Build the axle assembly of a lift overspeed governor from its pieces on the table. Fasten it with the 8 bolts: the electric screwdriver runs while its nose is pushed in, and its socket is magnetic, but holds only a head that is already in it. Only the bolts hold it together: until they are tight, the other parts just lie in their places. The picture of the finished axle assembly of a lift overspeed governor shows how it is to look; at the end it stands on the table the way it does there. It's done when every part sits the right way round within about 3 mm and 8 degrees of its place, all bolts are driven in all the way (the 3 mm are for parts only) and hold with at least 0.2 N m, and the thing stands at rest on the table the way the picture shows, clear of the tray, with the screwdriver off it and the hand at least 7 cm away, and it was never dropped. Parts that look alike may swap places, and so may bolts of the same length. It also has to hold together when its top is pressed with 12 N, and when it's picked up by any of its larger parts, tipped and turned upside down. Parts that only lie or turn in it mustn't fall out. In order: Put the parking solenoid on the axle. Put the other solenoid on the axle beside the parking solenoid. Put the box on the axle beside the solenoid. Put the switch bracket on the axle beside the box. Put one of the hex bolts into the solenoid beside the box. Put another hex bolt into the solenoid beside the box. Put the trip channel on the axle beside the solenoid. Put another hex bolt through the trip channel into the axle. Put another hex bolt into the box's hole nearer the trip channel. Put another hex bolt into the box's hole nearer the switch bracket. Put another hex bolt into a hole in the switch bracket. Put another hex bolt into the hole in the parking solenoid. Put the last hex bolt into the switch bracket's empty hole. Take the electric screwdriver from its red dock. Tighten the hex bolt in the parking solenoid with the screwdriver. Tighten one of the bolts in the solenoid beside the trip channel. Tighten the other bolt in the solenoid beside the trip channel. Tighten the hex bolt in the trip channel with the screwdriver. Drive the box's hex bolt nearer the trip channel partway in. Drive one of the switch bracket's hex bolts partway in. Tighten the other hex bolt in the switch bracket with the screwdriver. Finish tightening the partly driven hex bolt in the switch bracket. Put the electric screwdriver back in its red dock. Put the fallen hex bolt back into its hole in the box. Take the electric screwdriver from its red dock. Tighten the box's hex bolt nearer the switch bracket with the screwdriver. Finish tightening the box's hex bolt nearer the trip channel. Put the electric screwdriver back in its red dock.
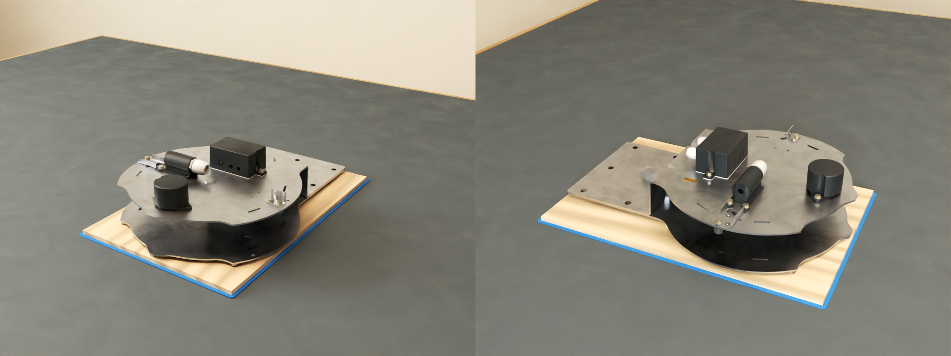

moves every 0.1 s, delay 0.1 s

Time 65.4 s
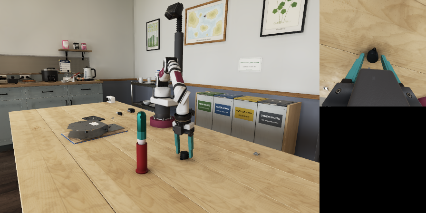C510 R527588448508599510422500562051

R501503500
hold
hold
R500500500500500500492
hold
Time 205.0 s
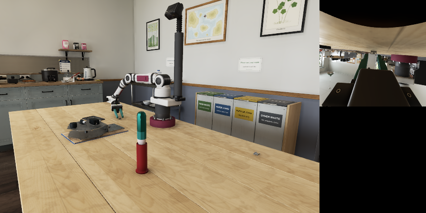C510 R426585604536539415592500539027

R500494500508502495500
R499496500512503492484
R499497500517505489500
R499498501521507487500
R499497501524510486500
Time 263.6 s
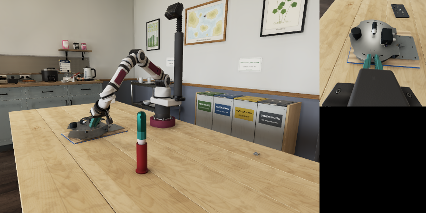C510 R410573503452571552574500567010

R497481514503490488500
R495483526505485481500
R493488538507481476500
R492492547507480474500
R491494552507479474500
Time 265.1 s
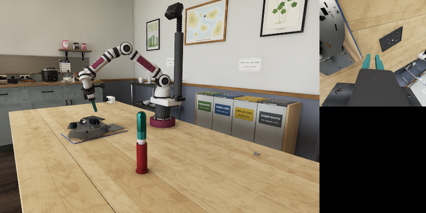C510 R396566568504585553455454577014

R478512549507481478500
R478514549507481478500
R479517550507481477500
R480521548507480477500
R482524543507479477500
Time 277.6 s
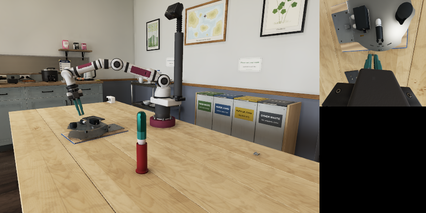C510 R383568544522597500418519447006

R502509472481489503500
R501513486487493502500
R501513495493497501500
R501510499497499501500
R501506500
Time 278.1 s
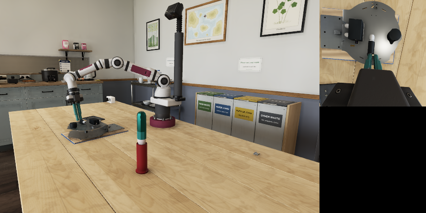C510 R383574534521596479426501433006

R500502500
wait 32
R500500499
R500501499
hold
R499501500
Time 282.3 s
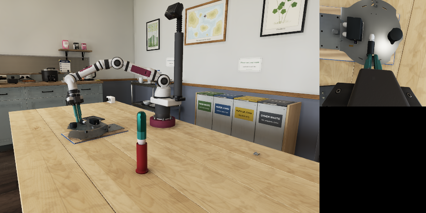C510 R383576534520596479426501433006

hold
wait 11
R500501500
hold
hold
hold
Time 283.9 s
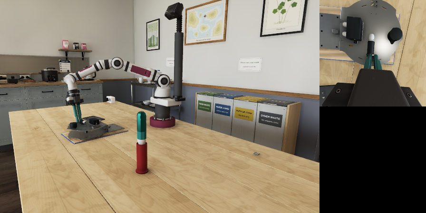C510 R383576534520596479426501433006

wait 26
R500501500
hold
R500501500500500500514
R500500500500500500504
hold
hold
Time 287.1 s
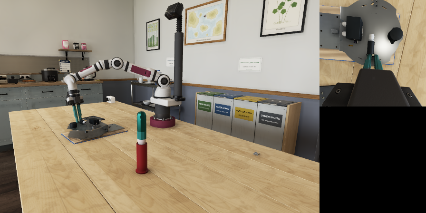C510 R383576534520596479426501433016

hold
hold
hold
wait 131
R500498500
R499493501
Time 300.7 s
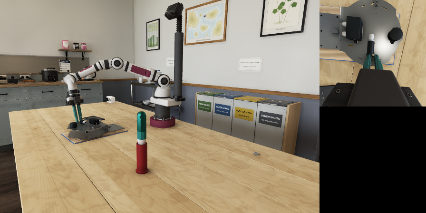C510 R383576534520596479426501433010

R498489503501503500500
R497488504502511499500
R498490506503520497500
R499493509504527496500
R499495512505531495505
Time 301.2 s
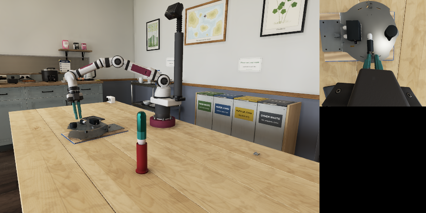C510 R383571535519596479419503441010

R499497515506533495500
R499498516506534495500
R501499517505534495497
R501499519505534495500
R500500519504535494500
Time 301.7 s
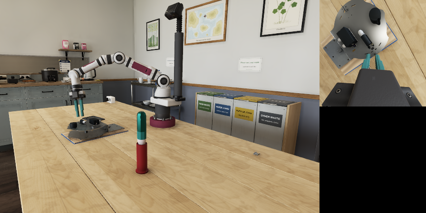C510 R383569543514597478401515503015

R500500520504535494500
R501501520504534495500
R501501521504534495500
R500502521504534494500
R500502522503534494500
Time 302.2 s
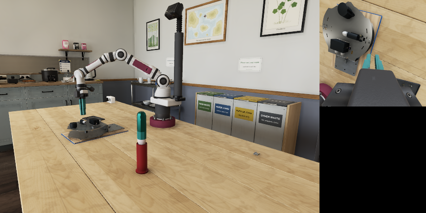C510 R383569552509597478425521562012

R500502522503534495500
R500502523503534495500
R500502523502535495500
R500502523502535495500
R500502523502534495500
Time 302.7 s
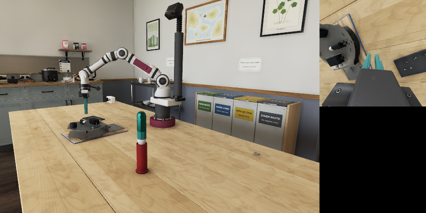C510 R383570563504597478479522595012

R501503523502534495500
R501503523501535495500
R501504522501535495500
R500504521501534496500
R500504521501534496500
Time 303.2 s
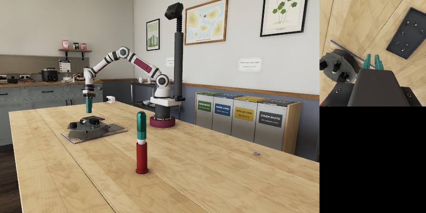C510 R382572575500598479543519588012

R500504521500535496500
R500505521500535496500
R501505521500535496500
R501505521499535496500
R500505520499534496500
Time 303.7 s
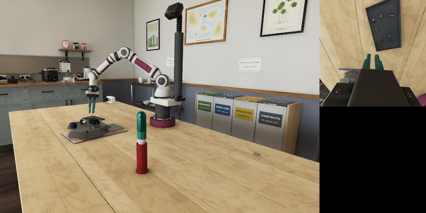C510 R381575586495598481588513545012

R500506520499534496500
R501506518499535496500
R502507517498535497500
R501508515498535497500
R500510514498534497500
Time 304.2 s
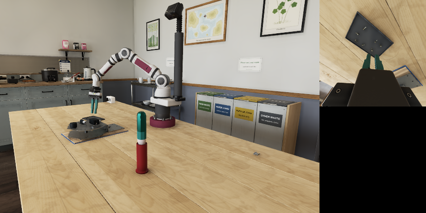C510 R381578597490598483598507482012

R500511512498533497500
R501512509498530498500
R500513506499523499500
R500513503499515499500
R500510501
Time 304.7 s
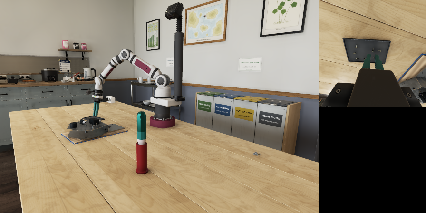C510 R381583604487598486576501435012

R500506500
hold
hold
hold
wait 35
R500502500
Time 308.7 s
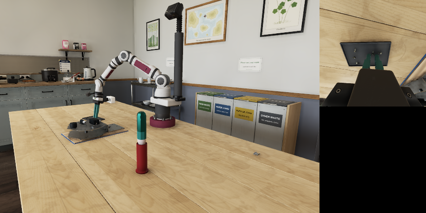C510 R381587604486598486570500429012

R500505500
R500505500
R500504500
hold
hold
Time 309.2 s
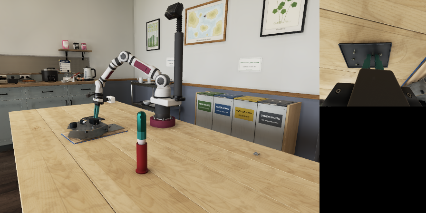C510 R381589604486598486570500429012

R500500500500500500496
hold
R500500500500500500496
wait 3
R500500500500500500497
hold
hold
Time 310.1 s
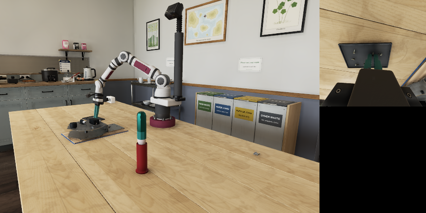C510 R381589604486598486570500429007

R500500500500500500497
hold
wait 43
R500496500
R500490500499500500500
R502481494495496500500
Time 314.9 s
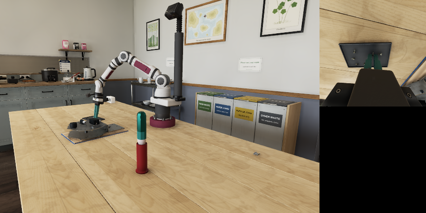C510 R381588604486598486570500429006

R506475486488492500500
R512473475481487500500
R517475464477484501500
R517479455474483502500
R516482451472484503500
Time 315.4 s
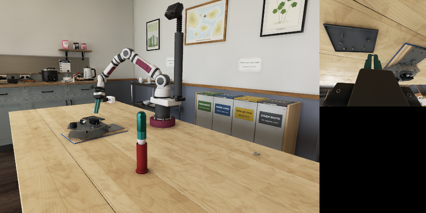C510 R386575592490590457583484446006

R514484449471484505500
R510485447471485507500
R504486445470486509500
R499488444470487510500
R495492445470489511500
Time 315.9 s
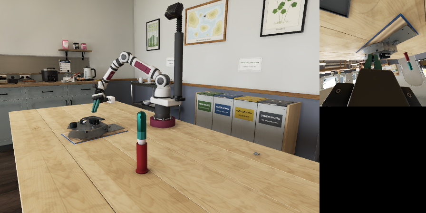C510 R391567564498557418596477482006

R491496447470491512500
R488499451469493512500
R487502455470495512500
R491508466476498510500
R496514479483500507500
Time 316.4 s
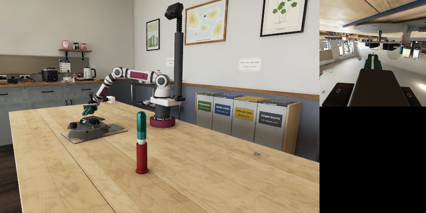C510 R385566538505509401600495505006

R498513489491501504500
R499510495
R500506499
R500503500
hold
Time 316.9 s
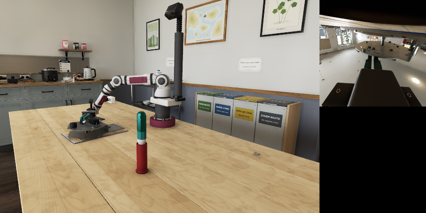C510 R385571534505498400600500505006

hold
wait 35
R500501500
R500502500
R500502500
R500502500
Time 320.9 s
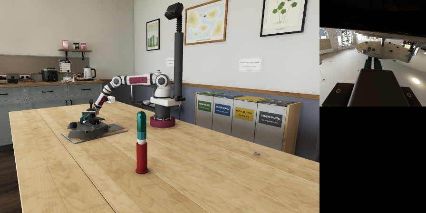C510 R385571534504498400600500504006

R500503499
hold
R500502500
hold
hold
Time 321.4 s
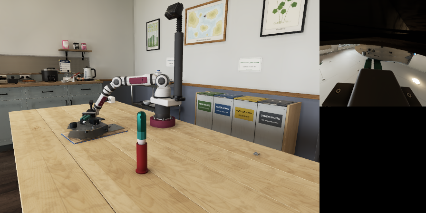C510 R385573534504498400600500504006

hold
R499500499
hold
R500500500
hold
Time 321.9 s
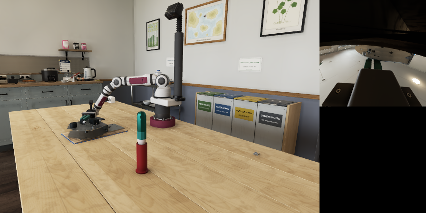C510 R384573534504498400600500504006

hold
hold
hold
hold
hold
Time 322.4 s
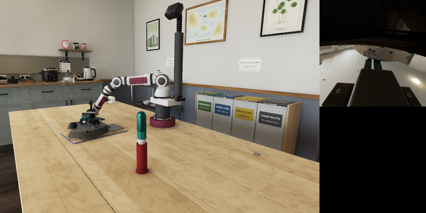C510 R384572534504498400600500504006

hold
hold
hold
hold
hold
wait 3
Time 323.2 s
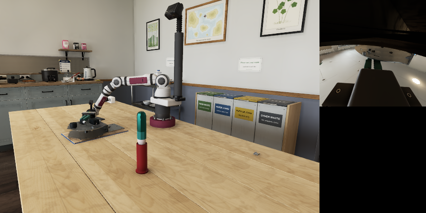C510 R384573534504498400600500504006

hold
hold
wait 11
R500501500
hold
R499501500
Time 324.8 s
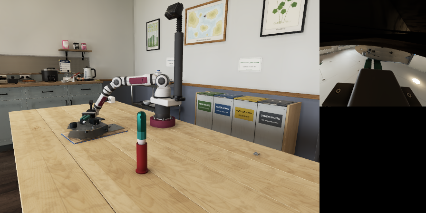C510 R384573534504498400600500504006

hold
R500501500499500500504
hold
R500500500500500500500
hold
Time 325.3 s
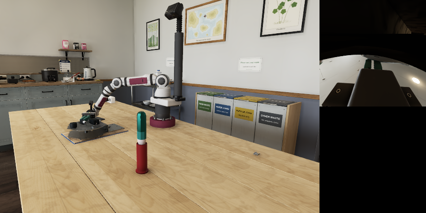C510 R384573534505497400600500505010

hold
hold
hold
hold
hold
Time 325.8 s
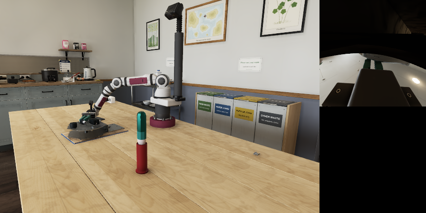C510 R384573534505497400600500505010

hold
hold
hold
hold
hold
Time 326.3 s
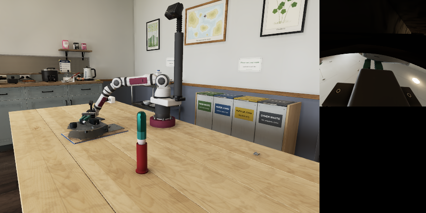C510 R384573534505497400600500505010

hold
hold
hold
hold
hold
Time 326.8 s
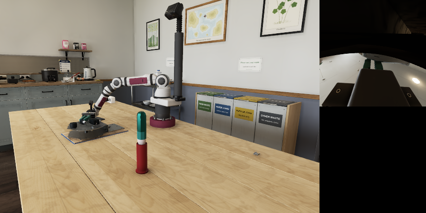C510 R384573534505497400600500505010

hold
hold
hold
hold
hold
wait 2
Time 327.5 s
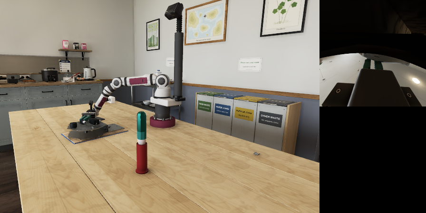C510 R384573534505497400600500505010

hold
hold
hold
hold
hold
hold
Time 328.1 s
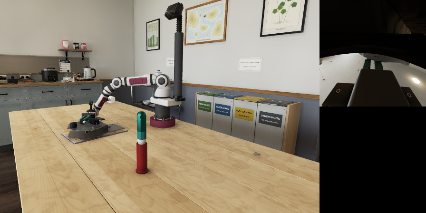C510 R384573534505497400600500505010

hold
hold
hold
hold
hold
hold
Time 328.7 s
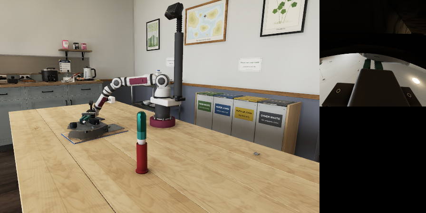C510 R384573534505497400600500505010

hold
hold
hold
hold
hold
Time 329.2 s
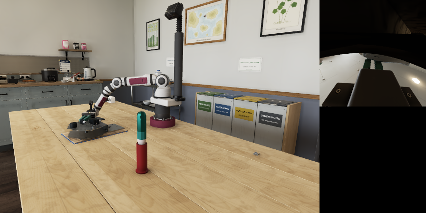C510 R384573534505497400600500505010

hold
hold
hold
hold
hold
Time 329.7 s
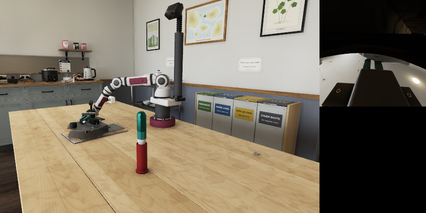C510 R384573534505497400600500505010

hold
hold
hold
hold
hold
hold
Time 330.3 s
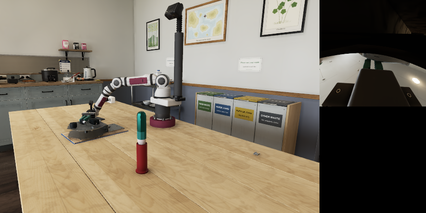C510 R384573534505497400600500505010

hold
hold
hold
hold
hold
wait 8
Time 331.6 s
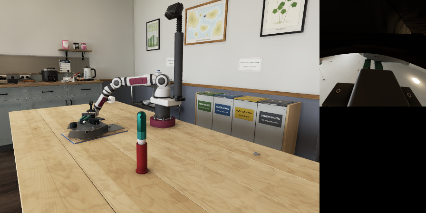C510 R384573534505497400600500505010

hold
hold
hold
hold
hold
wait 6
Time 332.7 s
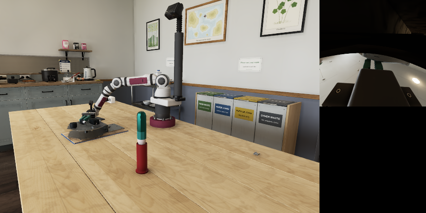C510 R384573534505497400600500505010

hold
hold
hold
hold
hold
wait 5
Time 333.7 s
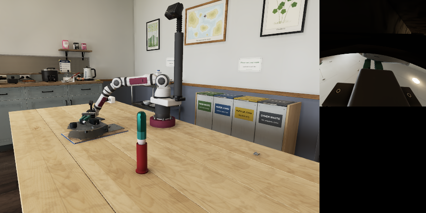C510 R384573534505497400600500505010

hold
hold
hold
hold
hold
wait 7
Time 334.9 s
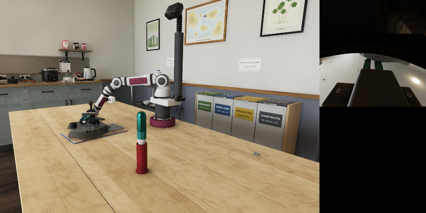C510 R384573534505497400600500505010

hold
hold
hold
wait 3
R500498501
R500493502
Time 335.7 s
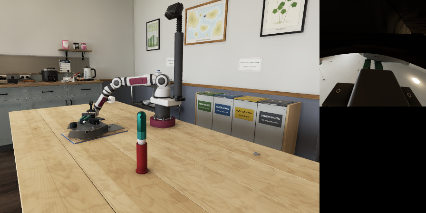C510 R384573534505497400600500505010

R502488502501497501500
R506484501504491503500
R515483496508484506500
R529484488511477510500
R540486481511473512496
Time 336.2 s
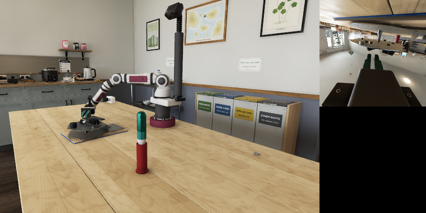C510 R389566533520507402598505521010

R546490479510473512500
R549493478509474512500
R551494478508475512500
R552494478507476512500
R551495478506476512500
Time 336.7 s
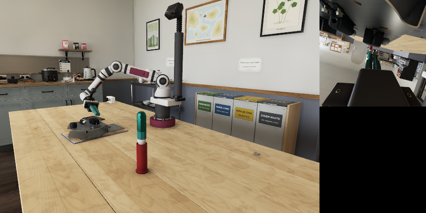C510 R414561521556531423576518563002

R550495479504477512500
R550494479503478512500
R551495479503478512500
R551498479502479512500
R551500479501479512500
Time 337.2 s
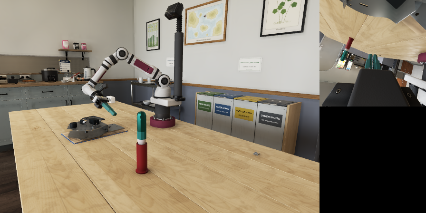C510 R442558509571551452540526588002

R550499479501480512500
R549499479500480511500
R549500480499481511500
R550501480498481511500
R551501480498481511500
